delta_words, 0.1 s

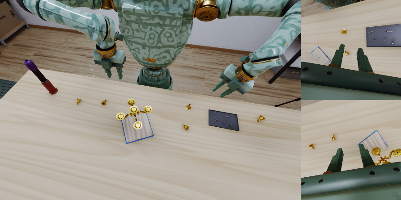R -152 459 449, 1 100 1, 98 -1 -20, 40. L 303 504 395, -30 95 11, 78 31 -55, 32. Base. Camera 690, 0 82 57, 100 0 0

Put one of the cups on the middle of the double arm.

R left 46 down 25 away 2 tipaway 1 L left 12 down 33 away 17 tipnear 6 cw 11 tipleft 12 B500500500
